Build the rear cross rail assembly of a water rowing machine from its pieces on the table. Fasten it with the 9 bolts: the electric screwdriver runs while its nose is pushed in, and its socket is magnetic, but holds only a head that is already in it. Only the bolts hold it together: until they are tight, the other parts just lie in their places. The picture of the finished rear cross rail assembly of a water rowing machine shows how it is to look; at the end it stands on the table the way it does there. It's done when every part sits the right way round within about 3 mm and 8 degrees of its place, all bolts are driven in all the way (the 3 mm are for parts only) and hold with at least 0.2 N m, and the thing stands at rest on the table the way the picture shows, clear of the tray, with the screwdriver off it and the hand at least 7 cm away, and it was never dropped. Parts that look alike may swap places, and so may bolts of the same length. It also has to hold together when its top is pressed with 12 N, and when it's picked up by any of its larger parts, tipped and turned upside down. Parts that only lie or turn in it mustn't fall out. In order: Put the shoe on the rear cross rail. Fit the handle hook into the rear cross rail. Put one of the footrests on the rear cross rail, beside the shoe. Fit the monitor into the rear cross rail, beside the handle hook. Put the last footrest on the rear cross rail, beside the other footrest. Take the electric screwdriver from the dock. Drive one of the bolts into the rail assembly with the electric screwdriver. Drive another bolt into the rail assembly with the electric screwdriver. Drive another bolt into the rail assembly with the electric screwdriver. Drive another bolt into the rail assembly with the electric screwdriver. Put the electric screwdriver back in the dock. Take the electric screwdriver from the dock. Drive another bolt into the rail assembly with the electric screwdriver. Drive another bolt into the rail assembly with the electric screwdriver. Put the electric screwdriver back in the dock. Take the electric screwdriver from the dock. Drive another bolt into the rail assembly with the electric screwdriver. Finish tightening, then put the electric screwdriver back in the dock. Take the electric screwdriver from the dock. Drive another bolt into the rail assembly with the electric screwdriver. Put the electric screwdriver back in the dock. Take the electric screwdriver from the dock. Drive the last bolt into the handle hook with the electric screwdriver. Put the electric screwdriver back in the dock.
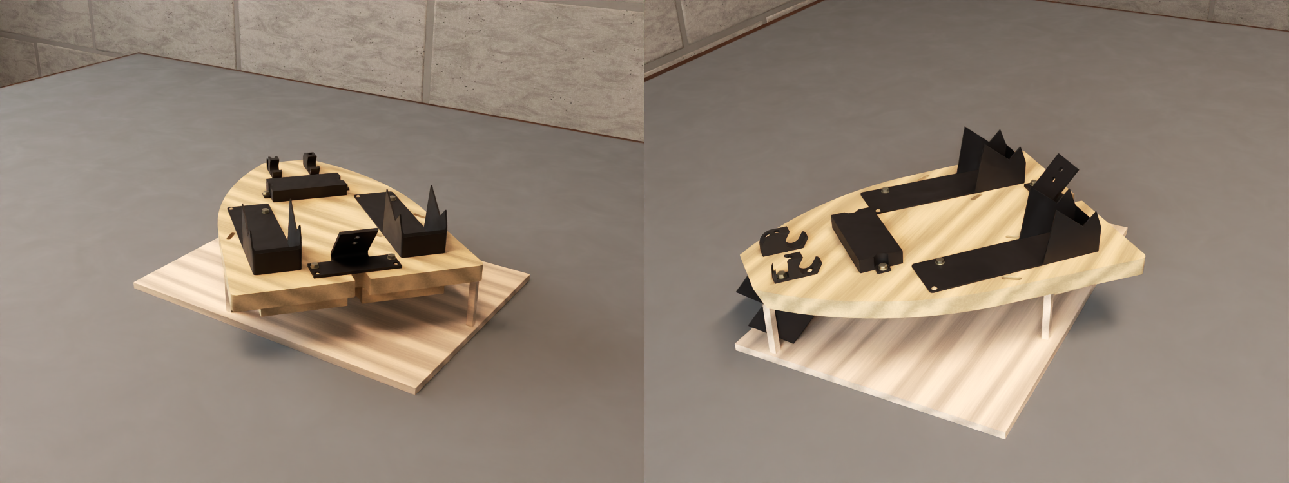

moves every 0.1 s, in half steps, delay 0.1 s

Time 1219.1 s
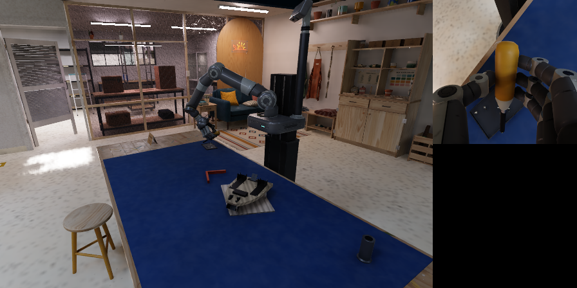C521 R487646701564576493462523410028t500474675i530526678m500526678r470525677e497521664

R489472408488504495500
R490474407488504495500
R492476408488504495500
R494478411488504495500
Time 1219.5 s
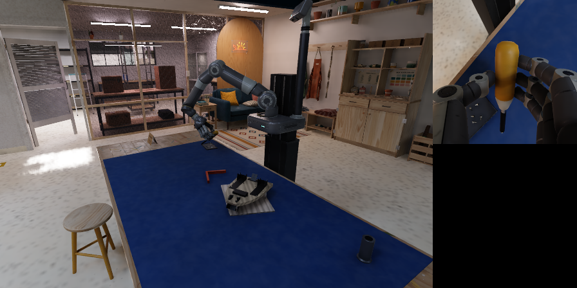C521 R485640680567573484461516409028t500474675i530526678m500526678r470525677e498517658

R499480410488504495500
R500480409488504495500
R502480408486502493500
R506480407488502492500e497494471
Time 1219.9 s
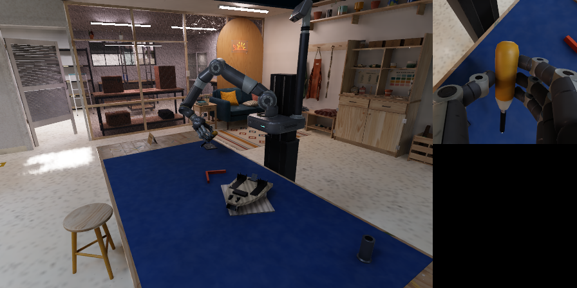C521 R485636662569569477459511409028t500474675i530526678m500526678r470525677e499515654

R509480407488504492500
R512480407488504492500
R514480408488504492500
R516478409488504492500
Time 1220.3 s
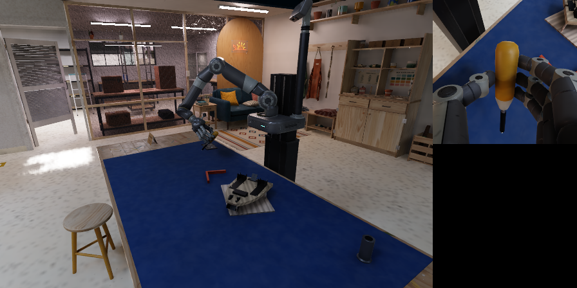C521 R487632641573562470458505409028t500474675i530526678m500526678r470525677e499513648

R517476411488502489500
R520474411488502489500
R523476411488504489500e503496472
R527476410488504489500
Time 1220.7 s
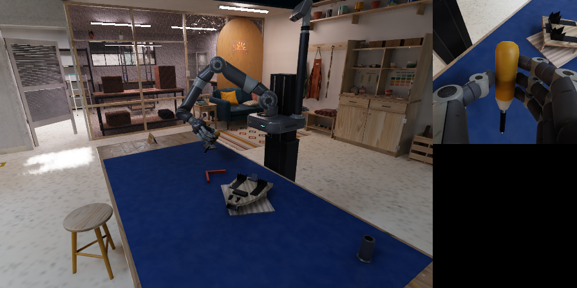C521 R492626618577552463457500410028t500474675i530526678m500526678r470525677e500512641

R529476409488502489500
R530478413490502488500
R531478415490502488500
R532478416489502486500
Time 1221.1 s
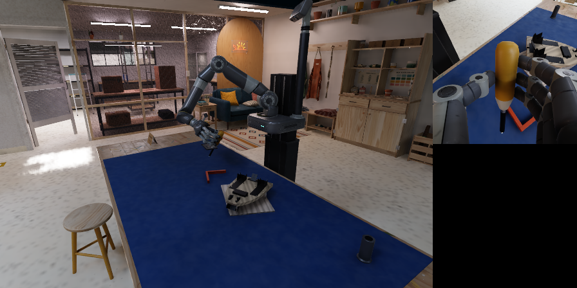C521 R499621598581542458455497410028t500474675i530526678m500526678r470525677e500511636

R533478418490504485500
R536478418490504485500m500489497e500504469
R541478417490502485500
R545480416490502485500
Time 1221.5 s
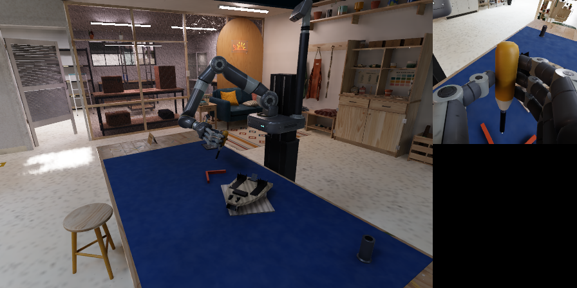C521 R506617581584531455454496411028t500474675i530526678m500526678r470525677e500512631

R546482418490502485500
R547482422492502484500
R548484424493502482500
R553490423493504482500e495522460
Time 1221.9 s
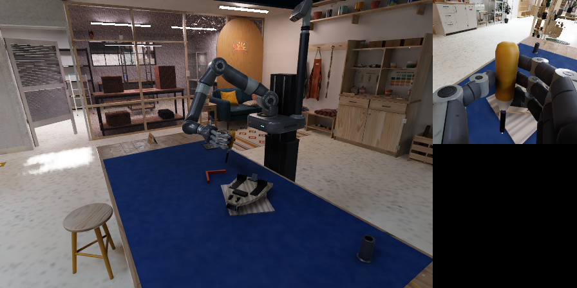C521 R516613563587517453453496412028t500474675i530526678m500526678r470525677e499515624

R554496424492504481500
R552508434493502482500
R545520445494502484500
R533532462498502488500
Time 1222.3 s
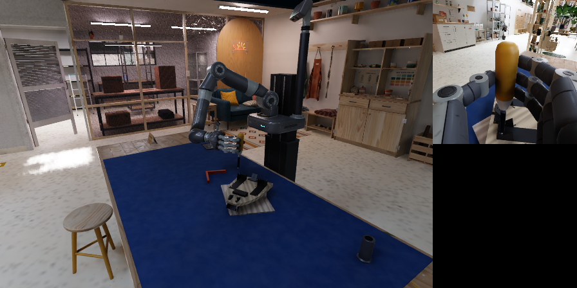C521 R529613545587500451451499413028t500474675i530526678m500526678r470525677e496524614

R521538475499502493500r500487496
R508538488e489540480
R502536499
R500526500
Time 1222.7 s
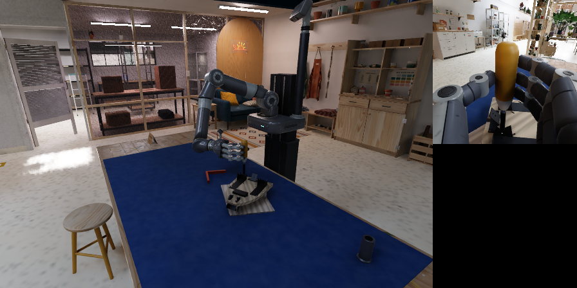C521 R532621542587497451451500413028t500474675i530526678m500526678r470525677e494531610

R501516502
R501510502
R500504500
R500500500
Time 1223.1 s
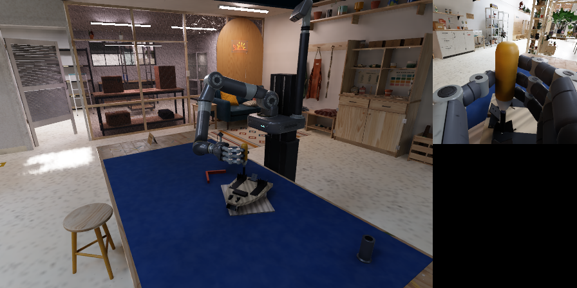C521 R532625542587497450450500413028t500474675i530526678m500526678r470525677e493535609

hold
hold
hold
hold
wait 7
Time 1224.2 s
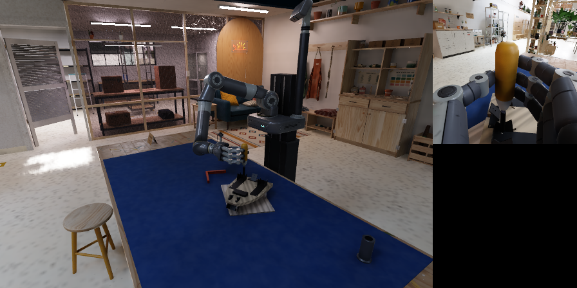C521 R532625542587497450450500413028t500474675i530526678m500526678r470525677e493535609

hold
hold
hold
hold
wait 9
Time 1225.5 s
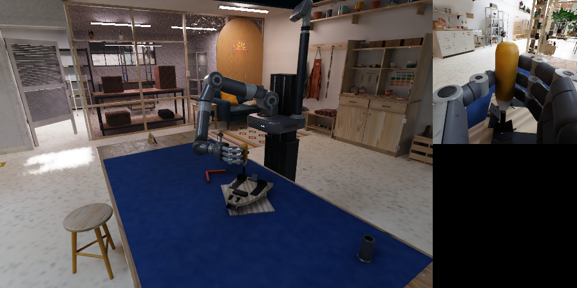C521 R532625542587497450450500413028t500474675i530526678m500526678r470525677e493535609

hold
hold
hold
hold
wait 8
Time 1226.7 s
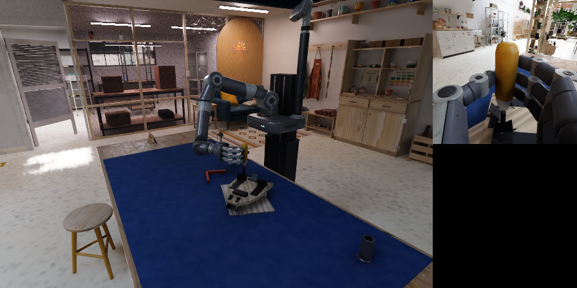C521 R532625542587497450450500413028t500474675i530526678m500526678r470525677e493535609

hold
hold
hold
hold
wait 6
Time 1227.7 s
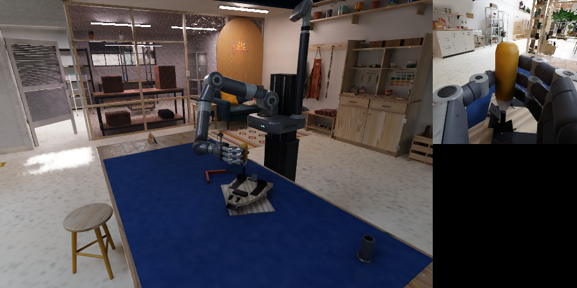C521 R532625542587497450450500413028t500474675i530526678m500526678r470525677e493535609

hold
hold
hold
hold
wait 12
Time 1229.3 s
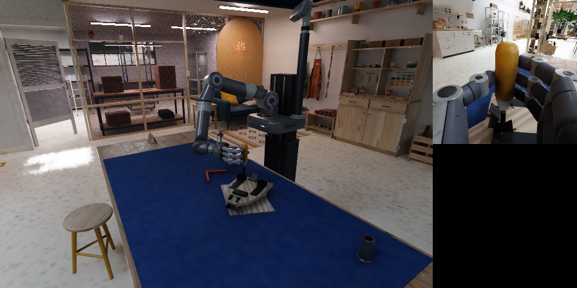C521 R532625542587497450450500413028t500474675i530526678m500526678r470525677e493535609

hold
Rt500523491
hold
hold
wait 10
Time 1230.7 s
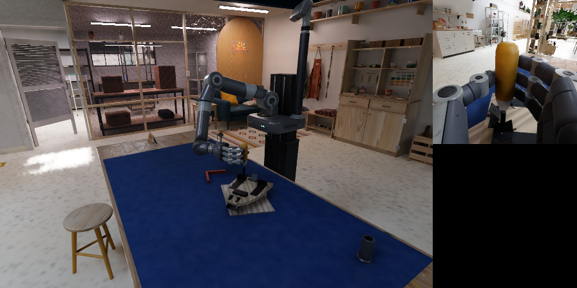C521 R532625542587497450450500413028t500474675i530526678m500526678r470525677e493535609

hold
hold
hold
hold
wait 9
